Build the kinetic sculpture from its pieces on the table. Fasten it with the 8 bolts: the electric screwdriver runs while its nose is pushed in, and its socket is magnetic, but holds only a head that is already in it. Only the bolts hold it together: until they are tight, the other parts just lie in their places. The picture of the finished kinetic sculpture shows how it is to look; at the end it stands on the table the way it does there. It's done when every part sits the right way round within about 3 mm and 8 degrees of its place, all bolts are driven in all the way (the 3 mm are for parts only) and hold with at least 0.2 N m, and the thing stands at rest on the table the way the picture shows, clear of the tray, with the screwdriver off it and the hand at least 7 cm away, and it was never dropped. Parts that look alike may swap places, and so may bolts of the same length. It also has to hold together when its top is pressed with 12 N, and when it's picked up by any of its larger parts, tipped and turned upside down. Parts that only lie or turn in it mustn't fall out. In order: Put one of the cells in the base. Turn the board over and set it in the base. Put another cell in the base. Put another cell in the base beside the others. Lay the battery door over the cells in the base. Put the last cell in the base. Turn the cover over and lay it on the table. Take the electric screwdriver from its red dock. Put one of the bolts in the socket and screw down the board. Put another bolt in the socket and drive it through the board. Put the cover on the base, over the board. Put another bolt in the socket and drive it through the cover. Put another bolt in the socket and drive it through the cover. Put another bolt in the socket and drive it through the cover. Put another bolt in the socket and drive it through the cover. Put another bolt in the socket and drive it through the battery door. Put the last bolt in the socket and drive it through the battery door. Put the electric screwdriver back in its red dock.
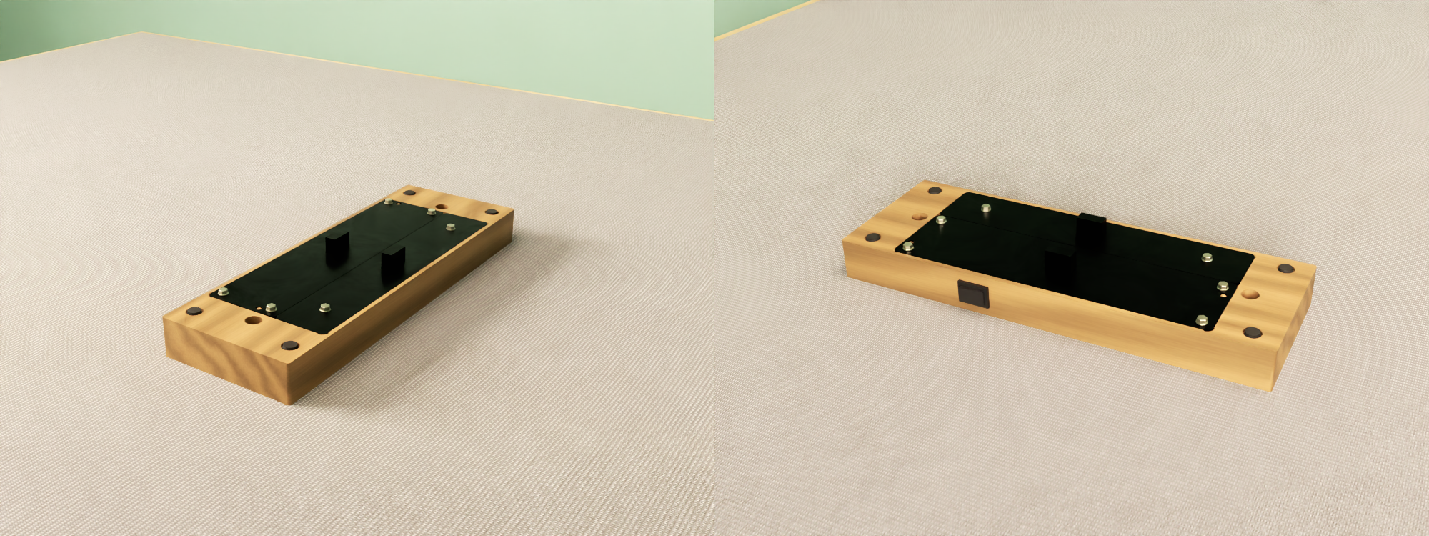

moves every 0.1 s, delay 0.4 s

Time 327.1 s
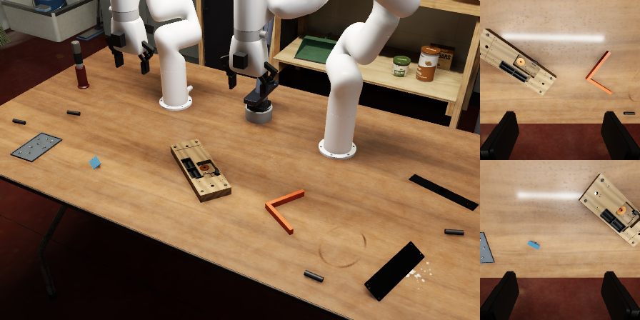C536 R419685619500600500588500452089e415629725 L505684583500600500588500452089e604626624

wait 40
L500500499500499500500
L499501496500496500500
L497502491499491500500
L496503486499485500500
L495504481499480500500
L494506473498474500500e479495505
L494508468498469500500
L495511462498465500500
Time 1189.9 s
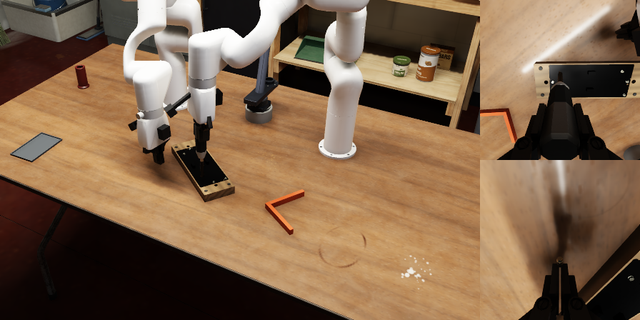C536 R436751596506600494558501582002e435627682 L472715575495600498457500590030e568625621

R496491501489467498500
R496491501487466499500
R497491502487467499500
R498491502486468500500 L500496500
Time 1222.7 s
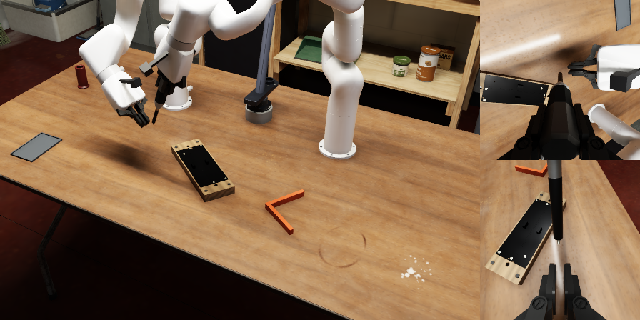C536 R425721604559565453435504424008e438623707 L449683587466592520437462568030e565625621

R499494502518519479540 L530542487489513488500
R500495503518518479540 L521538491492510491500
R500495503519518478534 L512532494495506494500
R500495503519518478500 L504523498
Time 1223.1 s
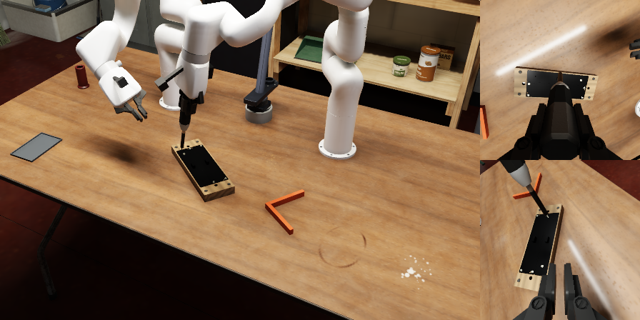C536 R424718607562560450422537449013e438623709 L465697579483598506447486584030e570624622

R500495503519518478500 L500513499
R500496504519517478500 L500505500
R500496503519516478500
R500496503520515477500
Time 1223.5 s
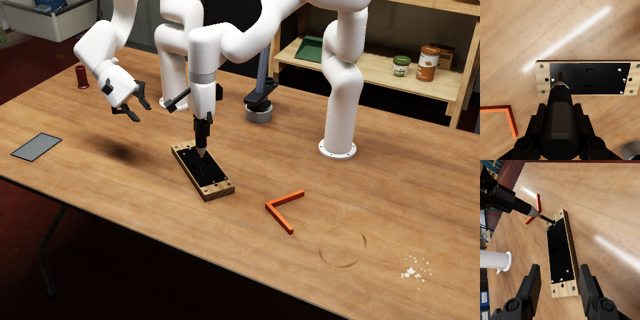C536 R424716608566553447431571485049e438623709 L472712575496600497457501590030e569624622

R500496503520514477500
R499495503521514477500
R500495502520513478500
R499495502521513477500
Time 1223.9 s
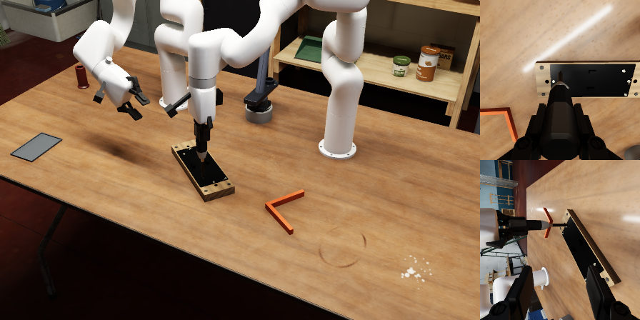C536 R424714609569546444458588522060e438623709 L472715575495600497457501590030e568625621

R500496503521513476500
R499495503521512476500
R500496503521511477500
R499495503521510477500
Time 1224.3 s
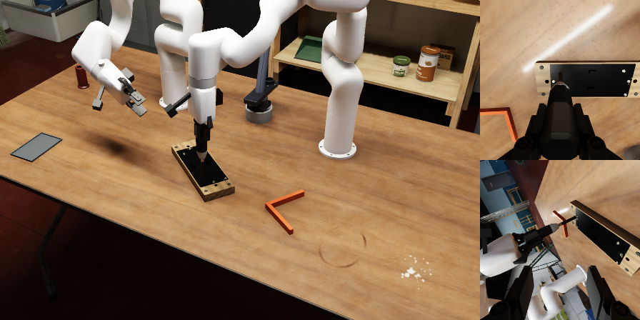C536 R424712610572539443496585553060e437623708 L472715575495600497457501590030e568625621

R500495504522510476500
R500495504522510475500
R500495503521508476500
R500496503520507478500
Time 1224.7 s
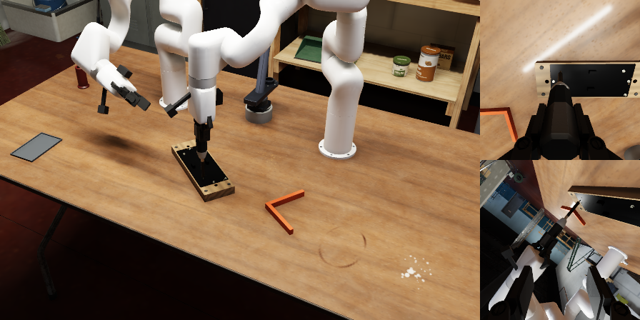C536 R424710611574532441533559573060e436623707 L472715575495600497457501590030e568625621

R500496504516505483500
R501499506509503490500
R501501505
R501501503501500499500
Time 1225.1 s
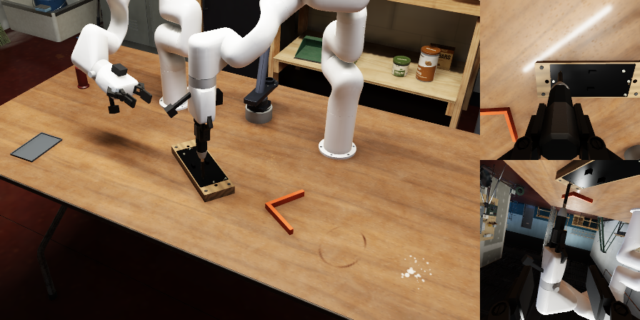C536 R424708613576524440558518580060e435623706 L472715575495600497457501590030e568625621

R500500501
hold
hold
hold
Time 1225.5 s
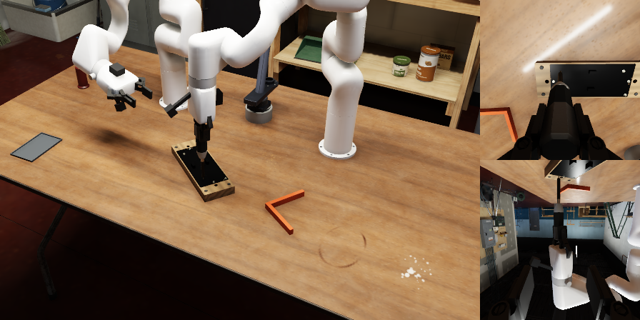C536 R424708615576521439562500578060e435623707 L472715575495600497457501590030e568625621

hold
hold
hold
hold
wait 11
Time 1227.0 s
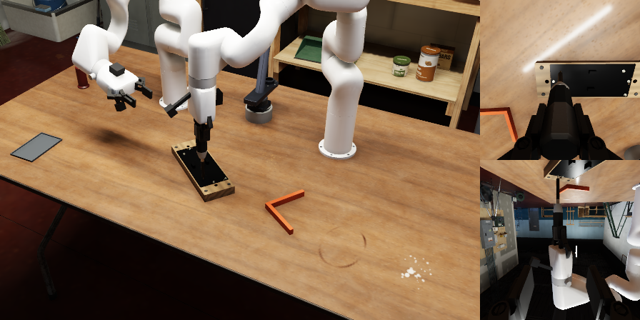C536 R424708615577521439562500578060e434623707 L472715575495600497457501590030e568625621

hold
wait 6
L500500500
L499501500
L499502500
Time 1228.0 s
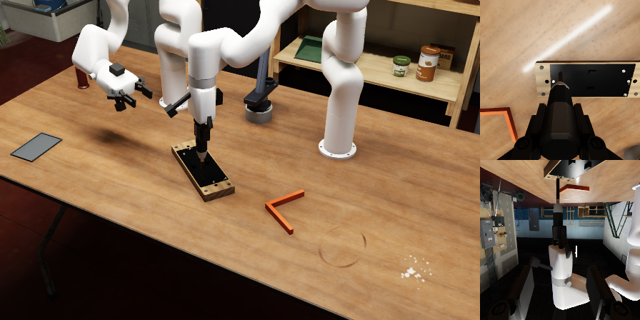C536 R424708615577521439562500578060e434623707 L472715575495600497457501590030e568625621

L499502500
hold
L501501500
L500501500
L500501500
L500501500
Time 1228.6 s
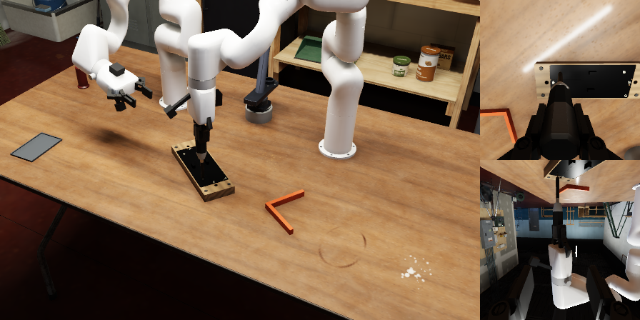C536 R424708615577521439562500578060e435623707 L472716575495600497457501590030e568625621

L500501500
L500501500
hold
hold
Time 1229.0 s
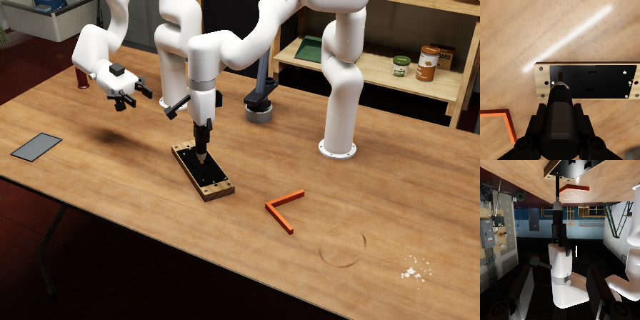C536 R424708615577521439562500578060e435623707 L472716575495600497457501590030e567625621

hold
hold
hold
hold
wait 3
